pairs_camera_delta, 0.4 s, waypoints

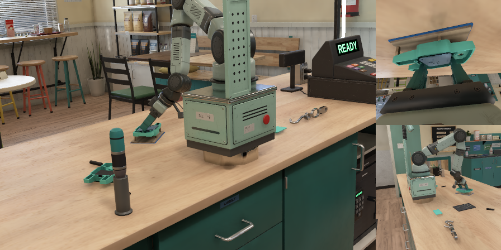R -168 -1 1972, -61 72 33, -19 26 -95, 58. Camera 552, -5 -97 -26

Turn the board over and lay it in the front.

position x=+0 y=+3 z=+2 grip=-7
